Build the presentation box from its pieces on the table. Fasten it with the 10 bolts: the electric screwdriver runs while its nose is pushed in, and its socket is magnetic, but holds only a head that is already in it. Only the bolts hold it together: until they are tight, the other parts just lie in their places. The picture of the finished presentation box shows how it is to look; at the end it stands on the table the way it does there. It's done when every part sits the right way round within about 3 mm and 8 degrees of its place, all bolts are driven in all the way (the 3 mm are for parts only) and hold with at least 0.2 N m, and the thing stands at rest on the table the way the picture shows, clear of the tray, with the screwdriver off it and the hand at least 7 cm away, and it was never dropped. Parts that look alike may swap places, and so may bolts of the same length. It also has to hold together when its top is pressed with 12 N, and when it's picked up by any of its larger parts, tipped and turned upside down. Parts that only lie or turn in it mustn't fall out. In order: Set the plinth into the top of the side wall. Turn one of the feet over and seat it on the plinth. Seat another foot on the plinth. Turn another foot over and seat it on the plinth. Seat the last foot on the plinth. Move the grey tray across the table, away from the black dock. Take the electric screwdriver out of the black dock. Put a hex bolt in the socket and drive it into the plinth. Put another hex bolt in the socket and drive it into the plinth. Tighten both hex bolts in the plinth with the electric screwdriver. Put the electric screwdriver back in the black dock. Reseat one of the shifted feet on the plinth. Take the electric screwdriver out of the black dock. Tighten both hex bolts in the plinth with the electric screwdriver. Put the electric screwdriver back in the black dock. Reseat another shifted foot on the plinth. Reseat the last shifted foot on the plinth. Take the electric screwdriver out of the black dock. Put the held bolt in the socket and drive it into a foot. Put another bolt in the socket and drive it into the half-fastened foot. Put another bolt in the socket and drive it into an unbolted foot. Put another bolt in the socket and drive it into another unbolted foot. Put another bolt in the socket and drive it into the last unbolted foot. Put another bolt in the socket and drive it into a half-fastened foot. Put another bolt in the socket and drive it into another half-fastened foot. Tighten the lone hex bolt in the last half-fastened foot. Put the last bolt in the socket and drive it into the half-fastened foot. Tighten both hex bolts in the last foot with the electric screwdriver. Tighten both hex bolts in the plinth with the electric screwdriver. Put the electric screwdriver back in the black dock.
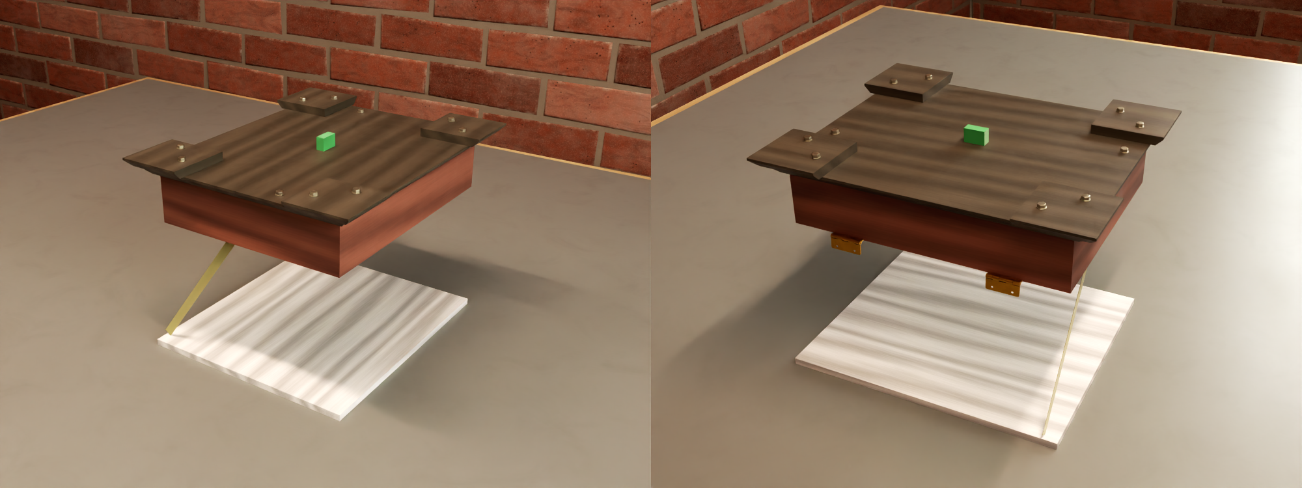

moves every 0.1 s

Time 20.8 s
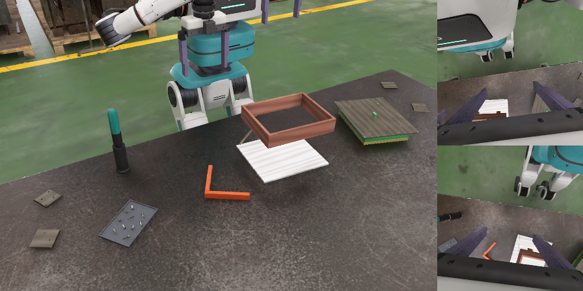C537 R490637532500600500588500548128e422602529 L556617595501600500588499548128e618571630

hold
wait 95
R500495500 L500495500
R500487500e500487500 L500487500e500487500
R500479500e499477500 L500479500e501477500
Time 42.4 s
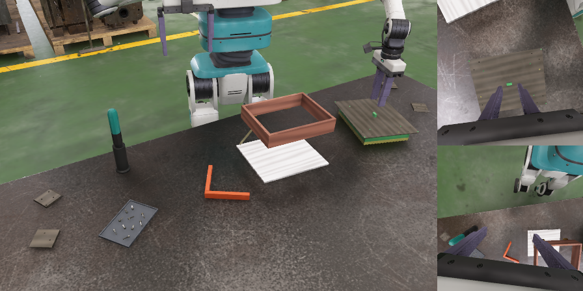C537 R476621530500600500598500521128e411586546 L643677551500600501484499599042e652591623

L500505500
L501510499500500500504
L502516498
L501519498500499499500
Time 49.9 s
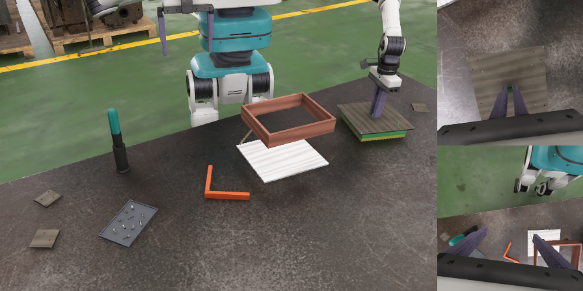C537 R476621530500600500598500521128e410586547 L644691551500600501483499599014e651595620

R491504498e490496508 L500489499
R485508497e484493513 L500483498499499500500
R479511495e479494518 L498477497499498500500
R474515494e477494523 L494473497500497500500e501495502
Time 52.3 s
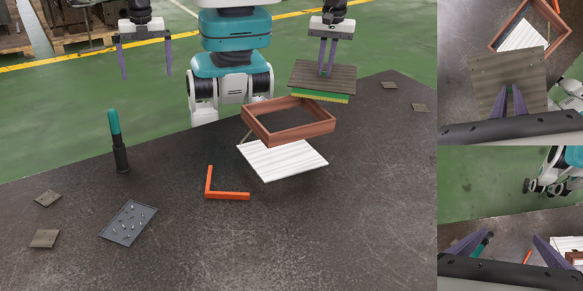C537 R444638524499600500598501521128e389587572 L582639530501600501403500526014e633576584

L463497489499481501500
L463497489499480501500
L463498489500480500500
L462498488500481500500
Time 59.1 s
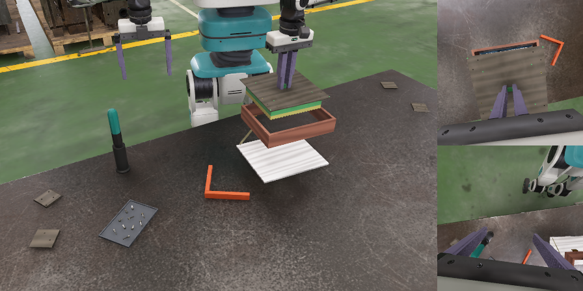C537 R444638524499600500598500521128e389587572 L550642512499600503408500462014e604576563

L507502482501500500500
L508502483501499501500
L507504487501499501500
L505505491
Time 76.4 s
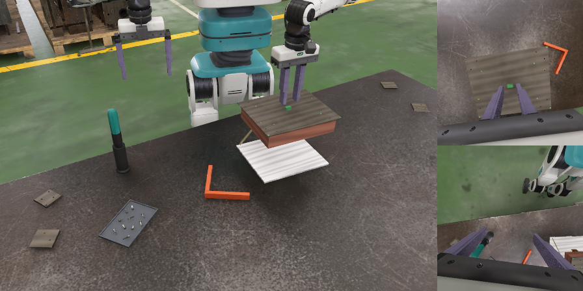C537 R444638524500600500598500521128e389587572 L554649504500600501408500461034e601580562

L500495499
L501491500
L506488503
L513489507500501500540
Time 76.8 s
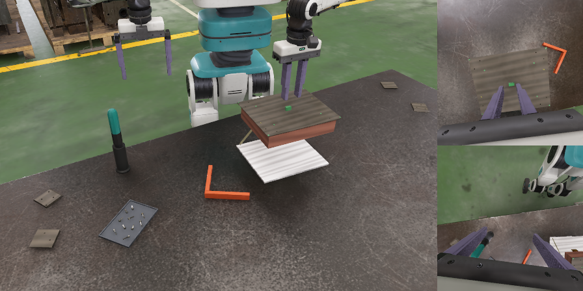C537 R444638524500600500598500521128e389587572 L556645504500600501408500461034e602579562

L523493513500502500540
L532497518500503500540
L539499522500504500540
L543501523501505500500
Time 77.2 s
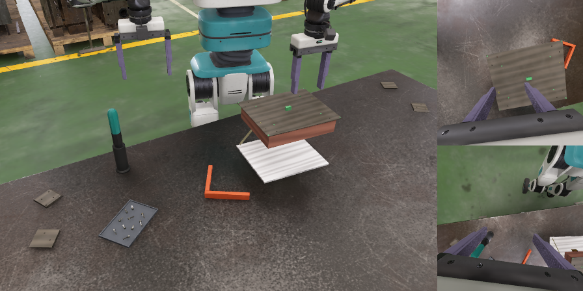C537 R444638524500600500598500521128e389587572 L571643513500600500406500466080e616577569

L545502523501505500500
L545504524501504500500
L546506523501504499500
L546507522501504499500e528502532
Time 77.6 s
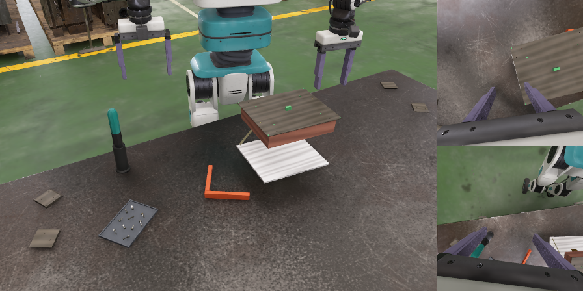C537 R444638524500600500598500521128e389587572 L591645523500600500404500473080e632579582

Re500500501 L543510523501504500500
L541511524500505500500
L541513524500505500500
L541515524501504500500
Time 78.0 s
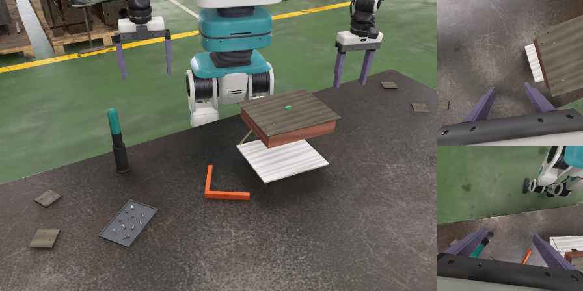C537 R444638524500600500598500521128e389587572 L609651533500600500402500480080e643581598

L542517523501504499500
L542518522500504499500
L542517522500504500500
L542517523501504500500
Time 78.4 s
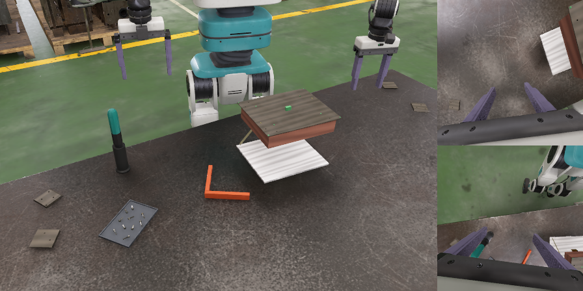C537 R444638524500600500598500521128e389587572 L628658543500600500401500486080e649585613

L542517522500504500500
L542516522500504500500
L542515522500504499500
L541515521500504499500
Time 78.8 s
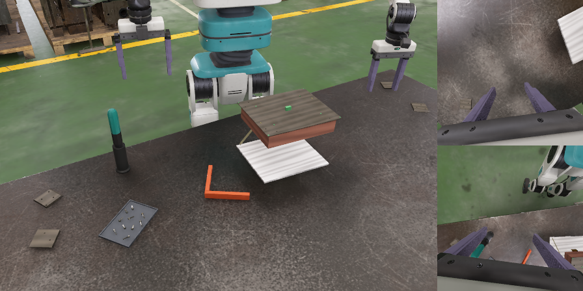C537 R444638524500600500598500521128e389587572 L647666553500600500400500493080e652588626

L541515522500504500500
L541515522500504500500
L541516521500504499500
L541517520500504499500
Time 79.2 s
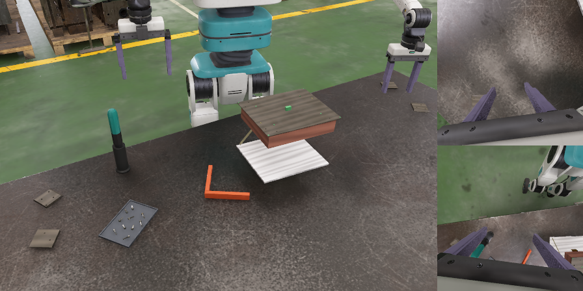C537 R444638524500600500598500521128e389587572 L665673563500600500400500499080e652589634

L540518521500504500500
L539517522500505500500
L540517523500505499500
L540518523500504499500
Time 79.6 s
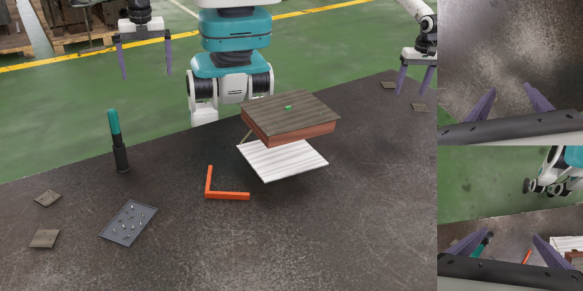C537 R444638524500600500598500521128e389587572 L683680573499600500400499506080e652590637

L540518521500504499500
L537517519500504499500e500501491
L532515517500503499500
L526513514500503499500
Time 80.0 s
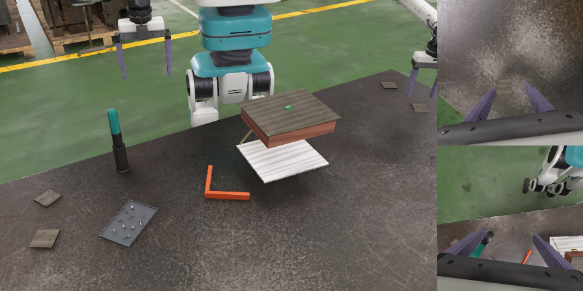C537 R444638524500600500598500521128e389586572 L698688581499600500401499511080e652591633

L517511509
L509507504
L504503502
hold
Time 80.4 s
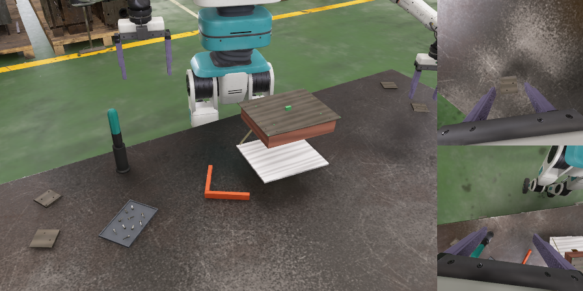C537 R444638524500600500598500521128e389586572 L701690583500600501401500512080e652593631

hold
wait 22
L500500500500500500494
L501502500
L503506501500501500500
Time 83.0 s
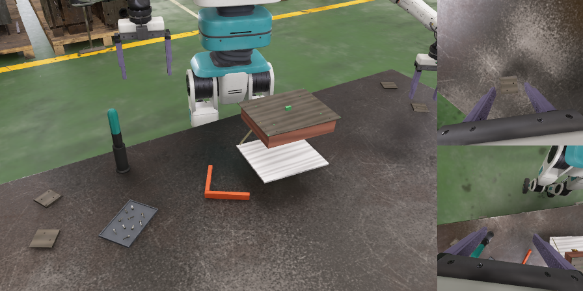C537 R444638524500600500598500521128e389586572 L702691583500600500401500512080e652593630

L504511502500502501504
L504516503499502501500
L504519502499502500500
L504519502500502499500
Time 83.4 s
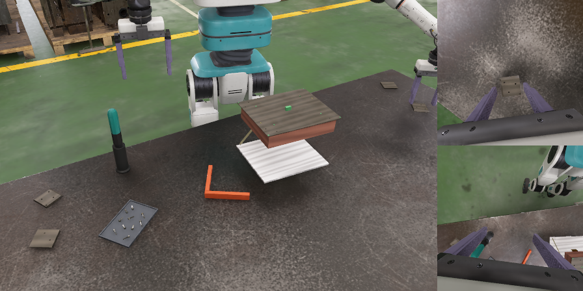C537 R444638524500600500598500521128e389586572 L704698584499600500401499516074e651597627

L502515501
L502511501
L501507501500500500500
L501504501
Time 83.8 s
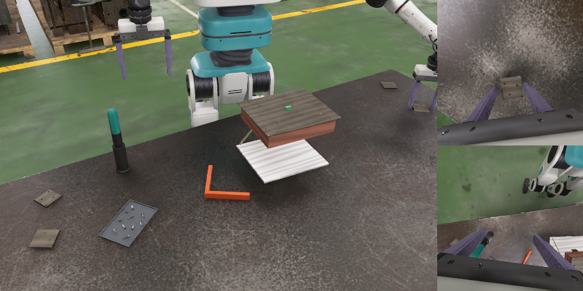C537 R444638524500600500598500521128e389586572 L704702584499600500401499516074e650601624

L500502500
hold
hold
L500502500500500501460
L500502500500500501460
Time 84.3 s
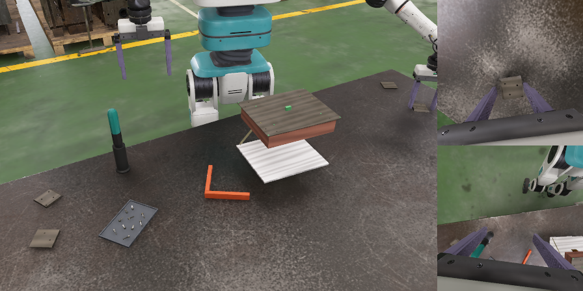C537 R444638524500600500598500521128e389586572 L704702584499600500401499516074e650601623

L500502500500500500460
hold
L500502500500500500490
L500502500500500500490
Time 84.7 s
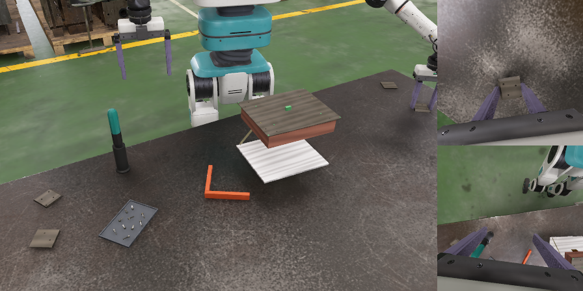C537 R444638524500600500598500521128e389586572 L704703584500600500401500516058e650601623

L500502500500500500490
hold
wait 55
R502499500500501499460 L500499500
R506498501500503497460 L500495500
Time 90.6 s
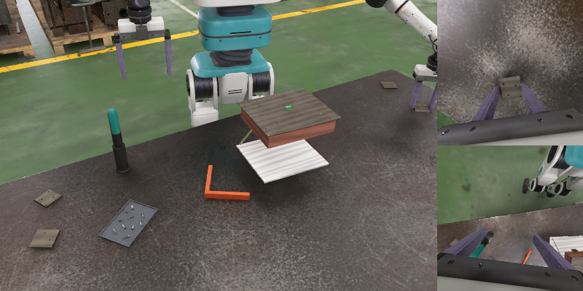C537 R444637524500600500598500520128e389586572 L704702584500600500401500516058e650601623

R512497502501506494460 L500487499
R520496503503510490460 L498480499500500501500
R528494504505514487475 L492477497499499503500
R534492505506516484500 L482476494499499505500
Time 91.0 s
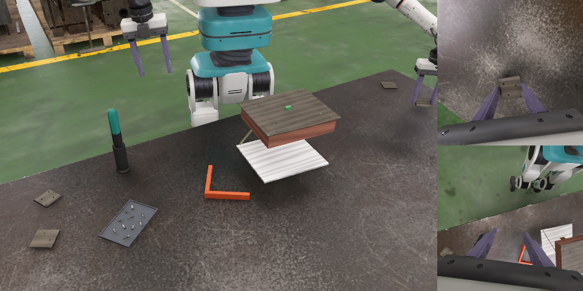C537 R453635525514599503599486505076e389586572 L703695583498600500401498516058e652596628

R536491505508517483500 L470477491499499508500
R535490505509518483500 L459478488498498510500
R535491505510517483500 L454479487497497512500
R535490504512517483500 L453479488498497513500
